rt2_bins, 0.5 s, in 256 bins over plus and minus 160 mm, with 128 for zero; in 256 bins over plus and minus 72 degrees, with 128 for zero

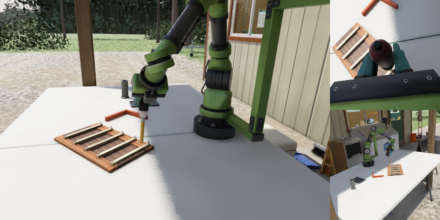R 298 91 167, 8 -73 -67, -100 -3 -8, 34. Camera 393 787 382, -22 -92 -33, -97 22 2

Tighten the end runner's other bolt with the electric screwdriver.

0 117 118 132 122 134 135 187
